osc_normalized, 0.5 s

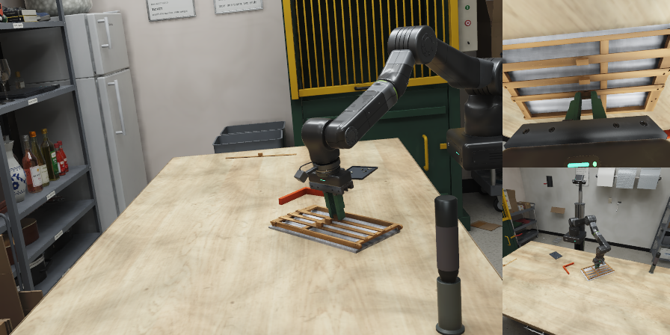R 570 470 800, -11 -12 -99, 71 -70 0, 17. Base. Camera 593 1990 1312, 12 -96 -24, -99 -10 -11

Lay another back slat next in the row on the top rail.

[0.001, -0.003, -0.004, -0.004, 0.000, 0.000, 0.37, 0.000, 0.000, 0.000]
